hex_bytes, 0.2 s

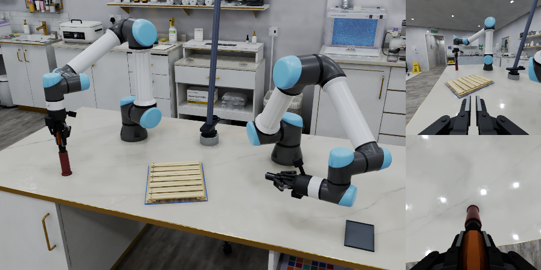R -643 734 1601, -1 100 -4, 85 -1 -52, 30. L 246 750 1281, -82 5 57, 57 0 82, 8. Camera 905, -1 41 91, 100 2 0

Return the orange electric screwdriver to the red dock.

8047FB802800800800C00800800800800800800E68
